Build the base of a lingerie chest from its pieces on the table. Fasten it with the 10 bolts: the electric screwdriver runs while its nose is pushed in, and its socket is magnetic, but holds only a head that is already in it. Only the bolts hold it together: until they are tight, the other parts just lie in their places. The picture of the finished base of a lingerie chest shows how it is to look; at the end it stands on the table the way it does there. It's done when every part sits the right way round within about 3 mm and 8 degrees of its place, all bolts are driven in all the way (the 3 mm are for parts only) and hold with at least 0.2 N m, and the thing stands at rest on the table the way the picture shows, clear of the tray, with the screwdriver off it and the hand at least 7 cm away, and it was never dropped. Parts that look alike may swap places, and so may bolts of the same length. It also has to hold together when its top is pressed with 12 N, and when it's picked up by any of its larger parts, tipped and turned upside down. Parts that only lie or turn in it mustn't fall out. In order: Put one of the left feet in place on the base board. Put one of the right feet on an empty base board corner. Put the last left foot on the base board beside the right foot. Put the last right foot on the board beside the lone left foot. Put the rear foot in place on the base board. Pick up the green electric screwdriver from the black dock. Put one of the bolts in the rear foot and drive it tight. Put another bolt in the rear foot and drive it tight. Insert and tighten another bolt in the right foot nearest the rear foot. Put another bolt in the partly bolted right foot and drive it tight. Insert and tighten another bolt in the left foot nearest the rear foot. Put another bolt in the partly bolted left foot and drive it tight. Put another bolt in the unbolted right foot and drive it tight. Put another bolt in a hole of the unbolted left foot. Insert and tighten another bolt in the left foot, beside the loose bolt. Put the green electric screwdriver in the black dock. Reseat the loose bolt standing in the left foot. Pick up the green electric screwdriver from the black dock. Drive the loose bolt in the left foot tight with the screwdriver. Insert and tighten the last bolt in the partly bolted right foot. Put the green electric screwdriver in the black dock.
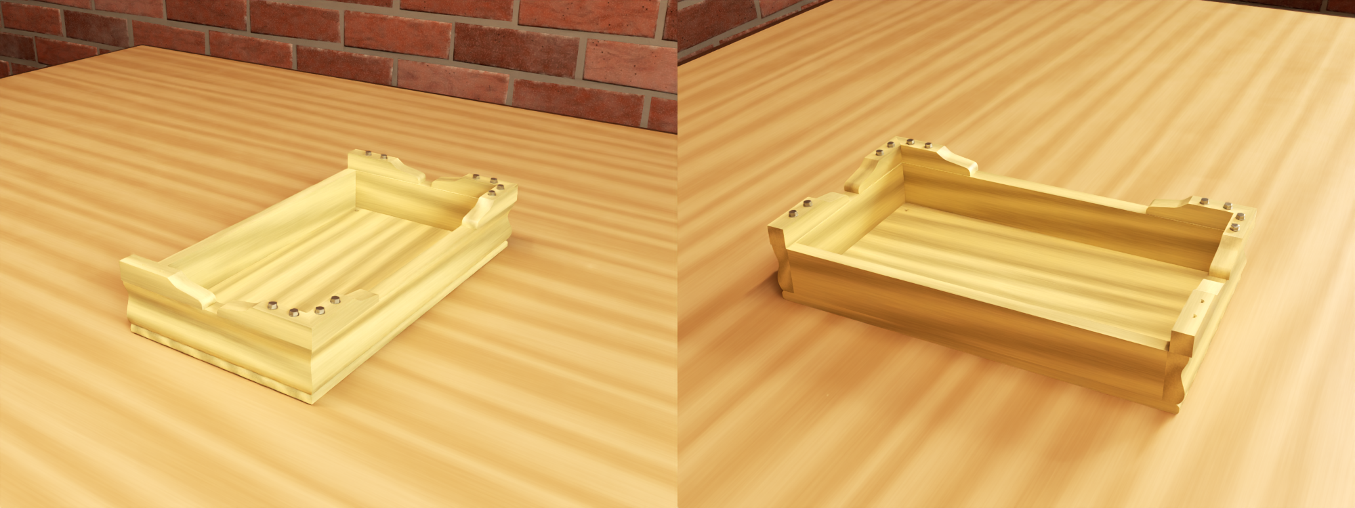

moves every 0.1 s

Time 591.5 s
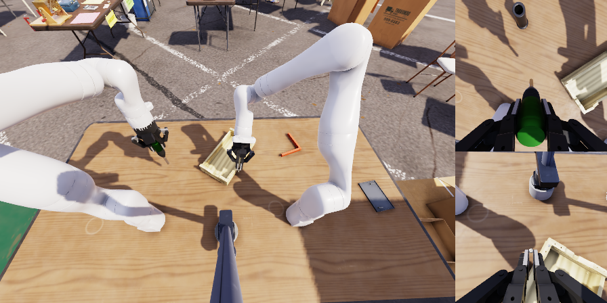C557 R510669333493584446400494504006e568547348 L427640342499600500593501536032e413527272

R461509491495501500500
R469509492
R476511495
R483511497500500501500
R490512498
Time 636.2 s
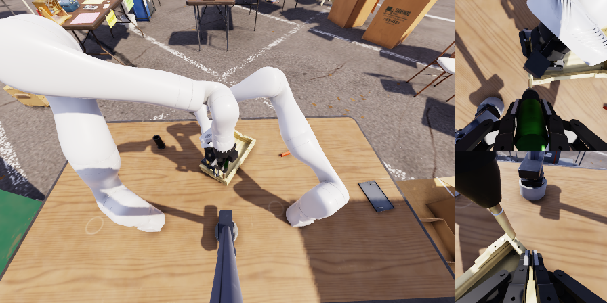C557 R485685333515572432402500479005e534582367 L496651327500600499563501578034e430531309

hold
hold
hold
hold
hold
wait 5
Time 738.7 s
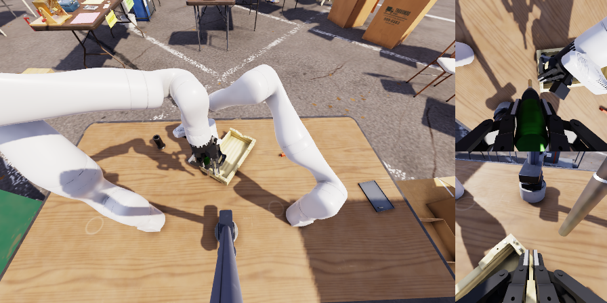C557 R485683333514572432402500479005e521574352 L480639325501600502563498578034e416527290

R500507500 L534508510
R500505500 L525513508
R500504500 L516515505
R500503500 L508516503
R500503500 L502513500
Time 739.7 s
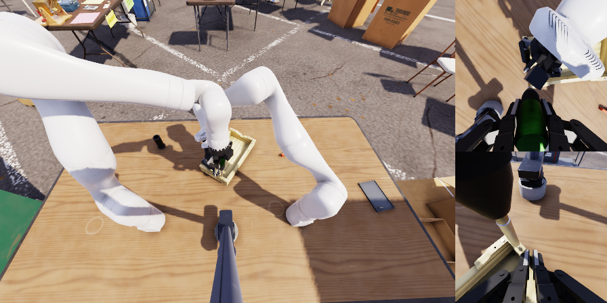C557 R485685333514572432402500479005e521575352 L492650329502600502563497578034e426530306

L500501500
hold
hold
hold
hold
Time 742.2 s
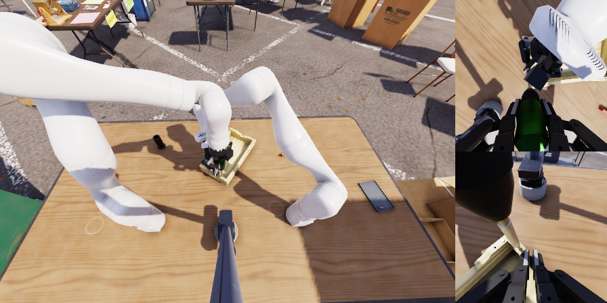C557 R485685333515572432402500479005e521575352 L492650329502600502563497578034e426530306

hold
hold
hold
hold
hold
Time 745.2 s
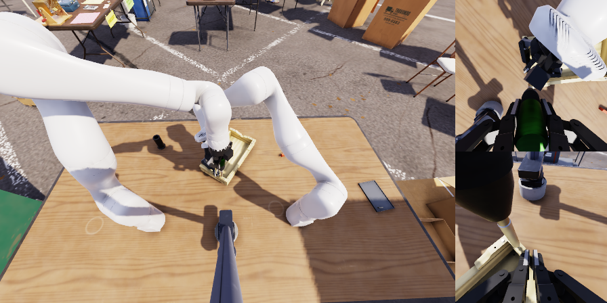C557 R485685333515572432402500479005e521575352 L492650329502600502563497578034e426530306

hold
hold
hold
hold
hold
hold
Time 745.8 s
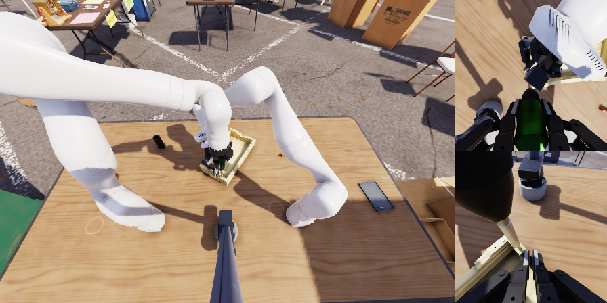C557 R485685333515572432402500479005e521575352 L492650329502600502563497578034e426530306

hold
hold
hold
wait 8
L500501500
L500502500
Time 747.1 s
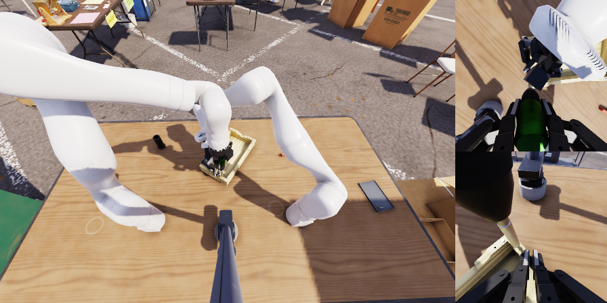C557 R485685333515572432402500479005e521575352 L492650329502600502563497578034e426530306

L499503499
L499502499
L500502499
L500502500
L500502500
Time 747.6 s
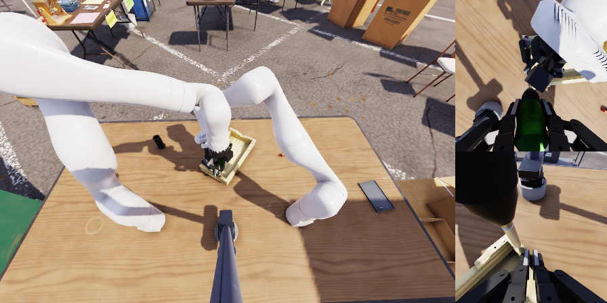C557 R485685333515572432402500479005e521575352 L492652329502600502563497578034e427530307

L500502501
L500502501
L499503500
L499504500
L499505499
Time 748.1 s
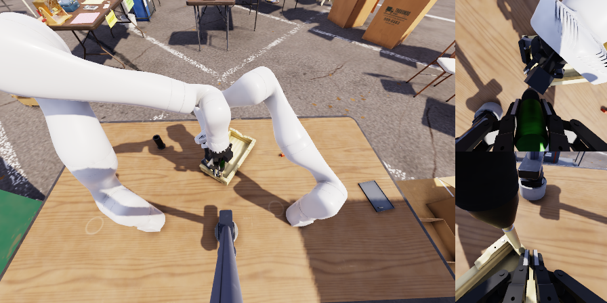C557 R485685333514572432402500479005e521575352 L492653329502600502563497578034e427530307

L499505499
L500505499
L500505499
L500506499
L500505500
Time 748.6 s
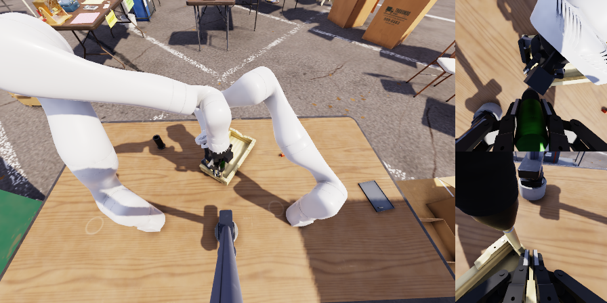C557 R485685333514572432402500479005e521575352 L492654329501600502563497578034e428531307

L500505501
hold
L499504501
hold
L498504500
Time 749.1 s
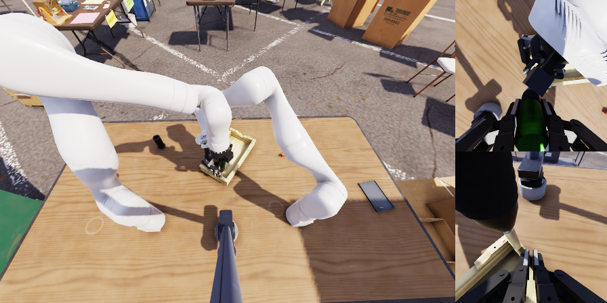C557 R485685333514572432402500479005e521575352 L492654329502600502563498578034e428531308

hold
L499504499
hold
hold
L500505500
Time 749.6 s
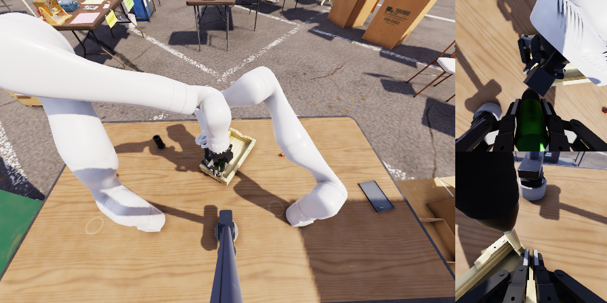C557 R485685333514572432402500479005e521575352 L492654329502600502563497578034e428531308

hold
hold
hold
hold
hold
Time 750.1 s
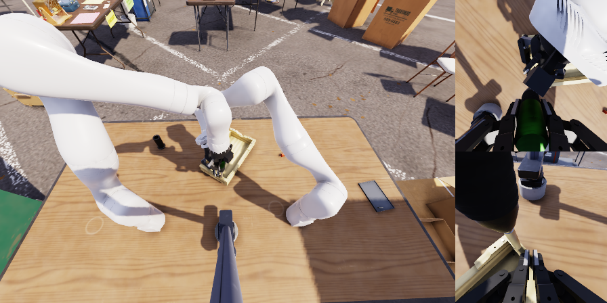C557 R485685333514572432402500479005e521575352 L492654329501600502563498578034e428531308

hold
L499504499
hold
L499505500
hold
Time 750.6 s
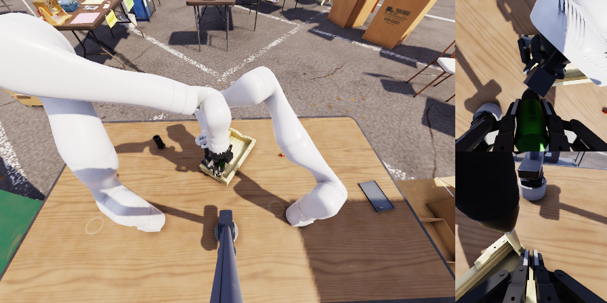C557 R485685333514572432402500479005e521575352 L492654329502600502563497578034e428531308

hold
hold
hold
L499505499
hold
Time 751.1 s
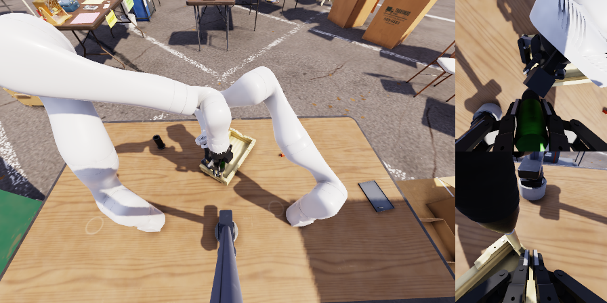C557 R485685333514572432402500479005e521575352 L492655329502600502563497578034e428531308

hold
hold
L499505500
hold
hold
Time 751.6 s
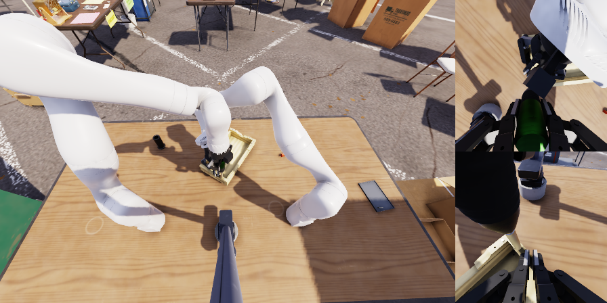C557 R485685333514572432402500479005e521575352 L492655329502600502563497578034e428531308

hold
hold
hold
hold
hold
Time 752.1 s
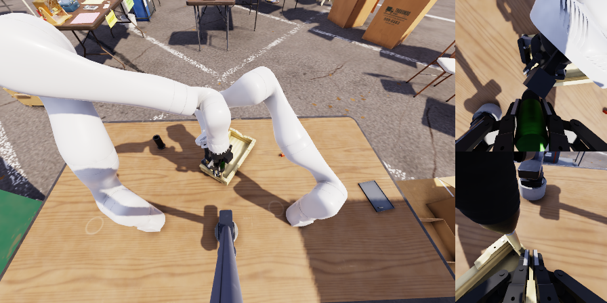C557 R485685333514572432402500479005e521575352 L492655329502600502563497578034e428531308

L499505500
hold
hold
hold
hold
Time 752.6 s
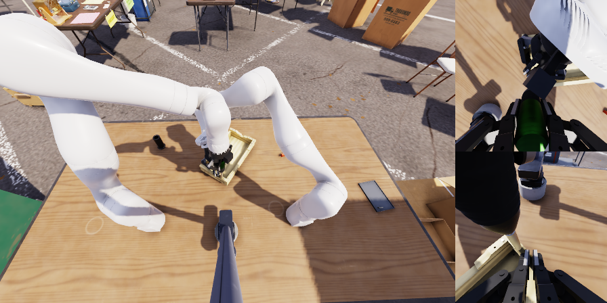C557 R485685333514572432402500479005e521575352 L492655329502600502563497578034e428531308

hold
L500506500
L500505499
hold
hold
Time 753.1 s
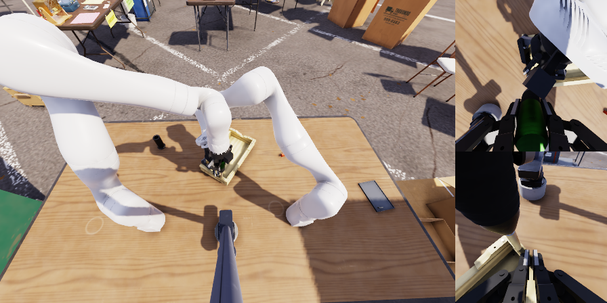C557 R485685333514572432402500479005e521575352 L492655329502600502563497578034e428531308

hold
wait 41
L499504500
L499501500
L499497500
L499495499
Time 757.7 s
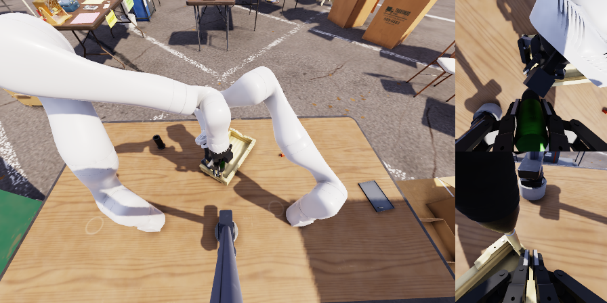C557 R485685333514572432402500479005e521575352 L492654329502600502563497578034e428531308

L499494499
L500490500
L500488500
L500490500
L500488500
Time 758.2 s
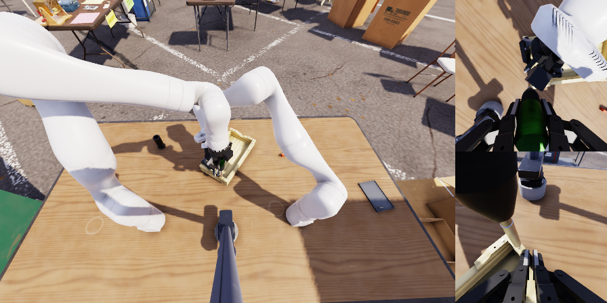C557 R485685333514572432402500479005e521575352 L492650329502600502563497578034e426530305

L500482500
L494475499
L485470499500501500500
L473469498500502500500
L464471496499504500500
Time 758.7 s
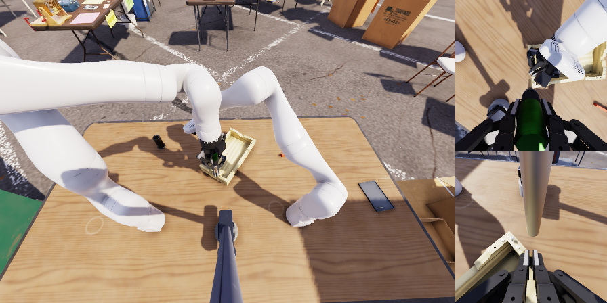C557 R485685333514572432402500479005e521575352 L484636328502600502565497576034e419527294

L459476497499505501500
L458481501500505501500
L459485504500505501500
L458488509500505500500
L457490514499505501500e494502479
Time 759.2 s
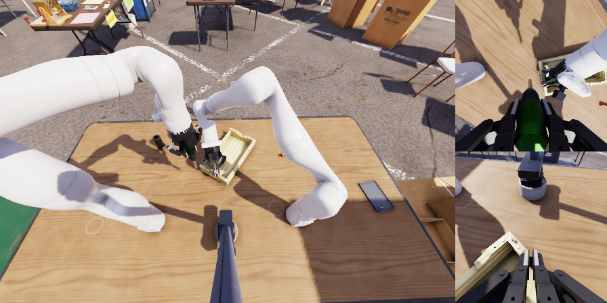C557 R485685333514572432402500479005e521575352 L462627330503600502572497570034e411527272

L456491518499505501500
L456493520500505501500
R501504500 L456495522501505500500
L455496524500506501500
L454496527500506501500
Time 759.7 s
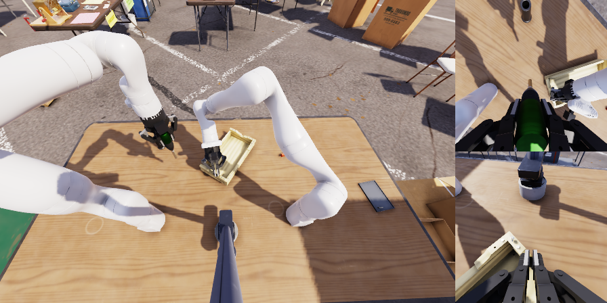C557 R485685333514572432402500479005e521575352 L439624341502600501579497562034e411528267

L454497530500506500500
L454497531500506500500
L455497533500506501500
L456495536501506501500
L458494539501506501500
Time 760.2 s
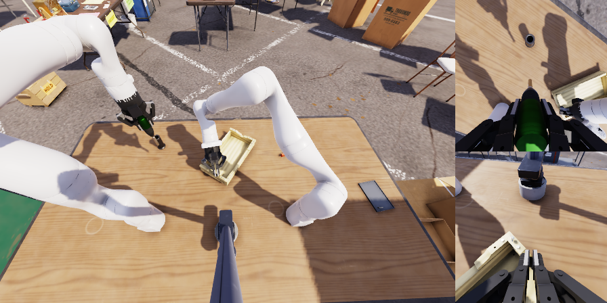C557 R485685333514572432402500479005e521575352 L415623359503600501585497552034e413527279

L462494541500506500500
L469495545500506500500
L475499547500507501500
L481513544501507501500
L486531536501506500500
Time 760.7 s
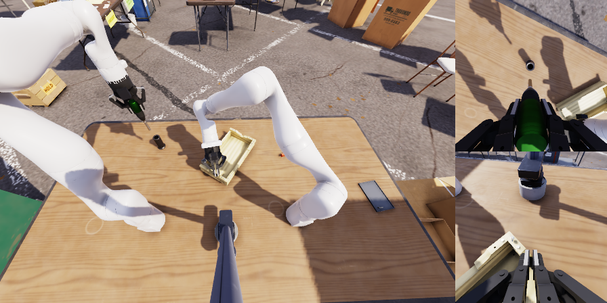C557 R485685333514572432402500479005e521575352 L402623380502600500590498543034e412529303

L491546524501505500500
L496552513501504500500
L499555504
L501555501501501500500
L502550500
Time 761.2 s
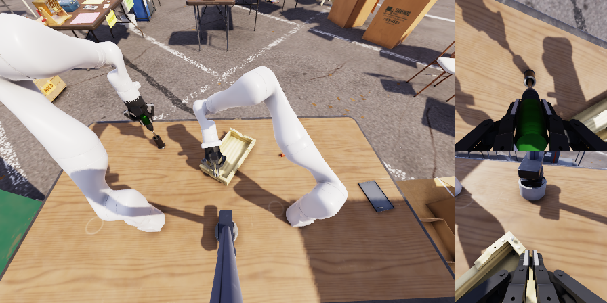C557 R485685333514572432402500479005e521575352 L399653387503600500593497537034e410534319

L502542499
L501531499
L501524498
L501516499
L501510499
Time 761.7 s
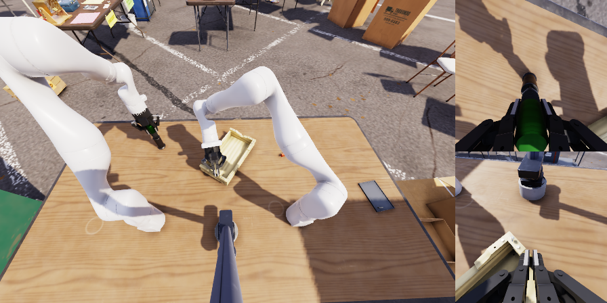C557 R485685333514572432402500479005e521575352 L399667387503600501593497537034e409537327

L501504500
L501502500
hold
L501501500
hold
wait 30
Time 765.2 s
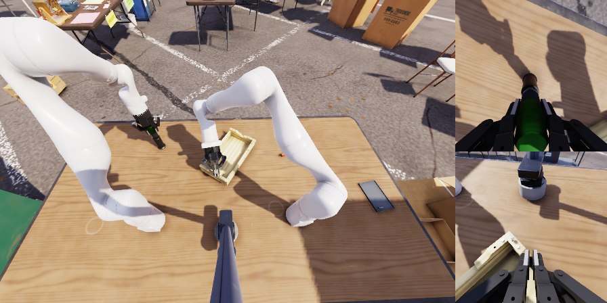C557 R485685333514572432402500479005e521575352 L399668387502600501593498537034e409537327

hold
hold
hold
hold
hold
hold
hold
hold
hold
hold
hold
hold
hold
hold
hold
hold
R501504500
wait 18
L501501500500500500520
hold
hold
hold
hold
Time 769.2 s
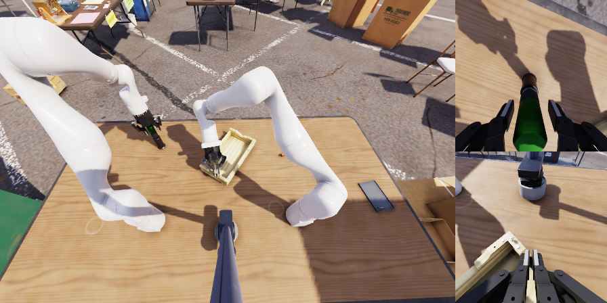C557 R485685333514572432402500479005e521575352 L400668387502600501593498537055e409537328

hold
L500498500
L500495500
L500490500
L500485500
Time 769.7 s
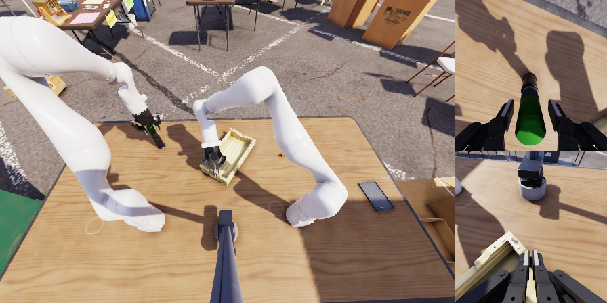C557 R485685333514572432402500479005e521575352 L400666387502600501593498537055e409537326

L500479500
L500473501
L499469501
L500467500
L500473500
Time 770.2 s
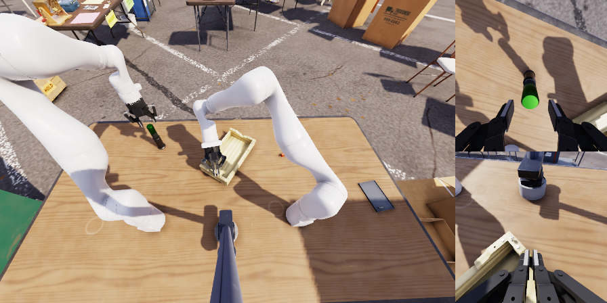C557 R485685333514572432402500479005e521575352 L399652387502600501593497537055e410534319

L500482500
L501490497
L506490492499501500500
L511490486500504500460
L517492479500508500460
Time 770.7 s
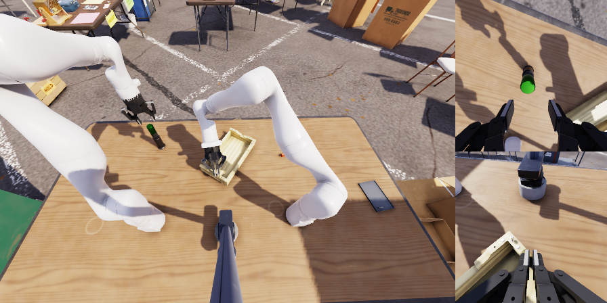C557 R485685333514572432402500479005e521575352 L402644383502600501594498533055e411532313

L520495475501514500460
L523497472501520500500
L522498471502524500500
L523499472502527500500
L522500473502528500473
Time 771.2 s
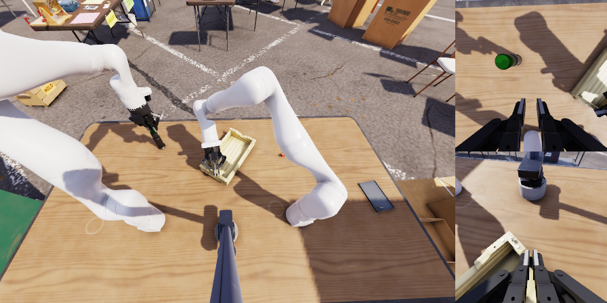C557 R485685333514572432402500479005e521575352 L414643368503600503600498493014e413528297

L522500473502527500500
L522500473501527500500
L522501473501527501500
L522502474502527501500
L523502474502527501500
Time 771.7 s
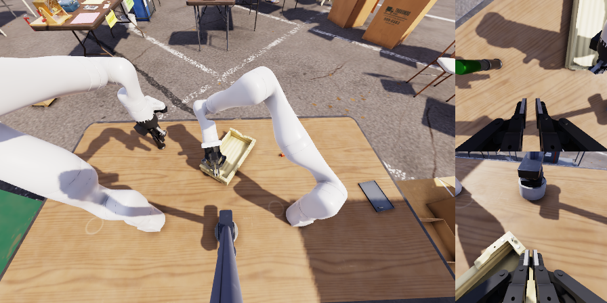C557 R485685333514572432402500479005e521575352 L425643356503600505587500450014e413527283

L524503475502527501500
L525503477502527501500
L526504477502527501500
L527505478502527501500
L528506480502527501500
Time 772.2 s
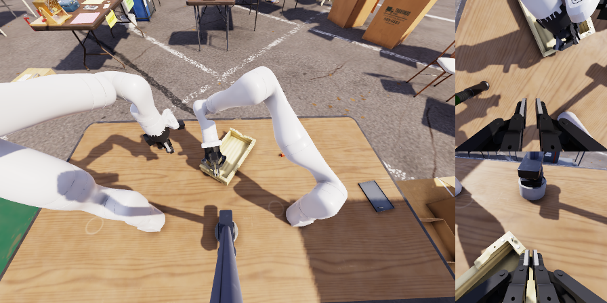C557 R485685333514572432402500479005e521575352 L439646342504600508548505412014e412527273

L528506481502527501500
L529507482502527501500
L529508484502527501500
L530509485502527502500
L530510486503527502500
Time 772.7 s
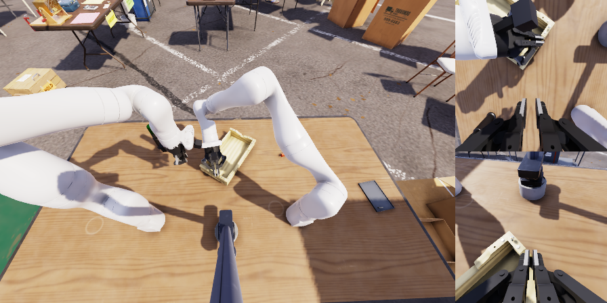C557 R485685333514572432402500479005e521575352 L455650334504599509499510400014e411527274

L531511487503527502500
L531511488502528502500
L531511489502527502500
L531511490503527502500
L531512489503527502500
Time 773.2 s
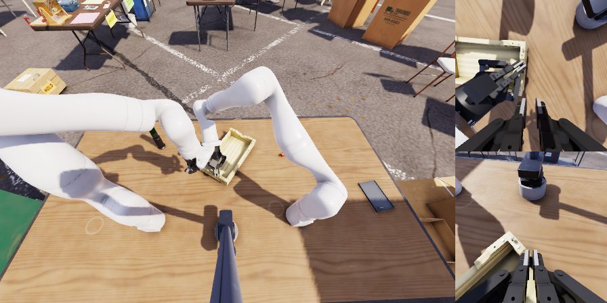C557 R485685333514572432402500479005e521575352 L471656328505599512451513414014e415527285

L532512489503527502500
L531513490503527502500
L531514491503527503500
L530515491503525503500
L528516493502521502500
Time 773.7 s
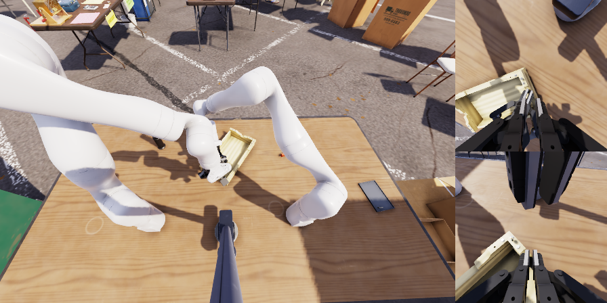C557 R485685333514572432402500479005e521575352 L487664323506599514416513447014e426529300

L524518495502515502500
L520519498501509501500
L514519500501505500500
L506518504
L501515505
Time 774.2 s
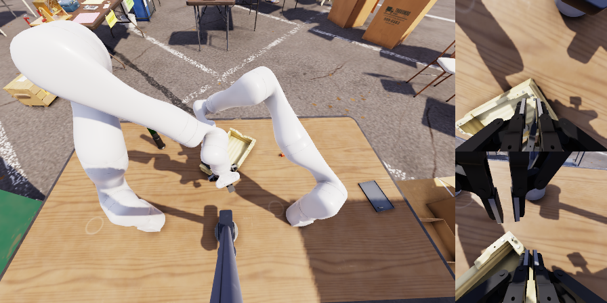C557 R485685333514572432402500479005e521575352 L495673323506599515410512458014e439534310

L497511505
L498507504
L498505504
L499504503
L499503502
